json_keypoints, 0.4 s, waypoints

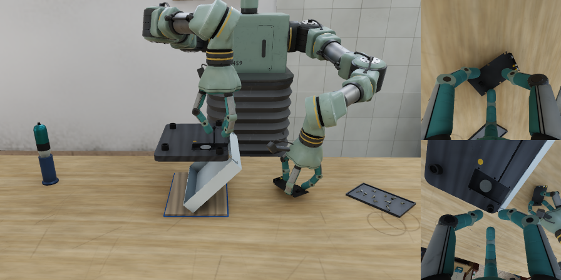R 631 -100 233, 1 0 -100, 0 100 0, 33, tips 0 -25 146, 21 12 146, -22 12 146. L 547 101 40, -25 -15 -96, -81 -50 29, 45, tips 0 31 146, 27 -15 146, -27 -14 146. Base. Camera 1416 -90 515, -93 -4 -37, -4 100 -1
{"right": {"points": [629.7, -100.5, 352.7, 631.1, -126.8, 232.6, 631.1, -73.6, 232.8], "thumb": [0.0, -24.9, 146.1], "index": [21.1, 11.8, 146.0], "middle": [-21.7, 11.9, 146.1]}, "left": {"points": [576.7, 119.7, 154.6, 520.6, 84.7, 49.2, 573.8, 117.7, 30.2], "thumb": [0.0, 30.7, 145.7], "index": [27.2, -14.7, 145.7], "middle": [-27.0, -14.3, 145.5]}, "base": [0.0, 0.0, 0.000]}

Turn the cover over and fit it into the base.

{"right": {"points": [627.8, -101.6, 353.0, 629.7, -126.5, 232.6, 629.4, -73.0, 233.5], "thumb": [0.0, -25.0, 146.1], "index": [21.4, 12.0, 146.2], "middle": [-21.8, 11.9, 146.0]}, "left": {"points": [576.0, 119.7, 165.2, 521.1, 85.6, 59.5, 571.5, 116.8, 41.4], "thumb": [0.0, 30.6, 145.7], "index": [24.7, -14.0, 145.6], "middle": [-24.4, -14.4, 145.6]}, "base": [0.0, -0.1, 0.000]}
